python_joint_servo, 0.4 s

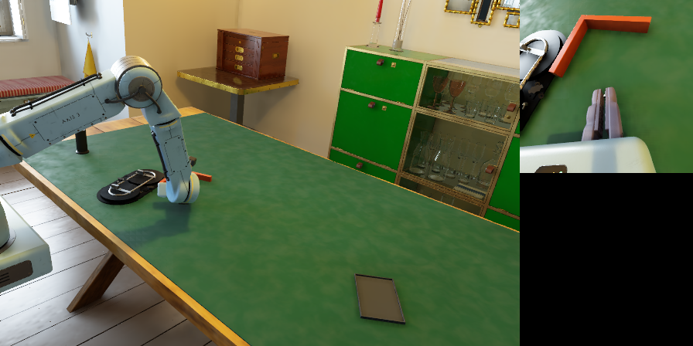R joints 21 59 6 106 87 57 1, 636 -12 17, 55 65 -52, 76 -64 0, 4. Torso joints 492. Base. Camera -91 -947 640, 69 59 -42, 68 -73 8
arm.servo_j([0.365, 1.035, 0.109, 1.846, 1.516, 0.995, 0.013])
arm.gripper.move(0.004)
torso.move(0.492)
base.move(0.000, 0.000, 0.000)

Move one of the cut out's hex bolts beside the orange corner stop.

arm.gripper.move(0.019)
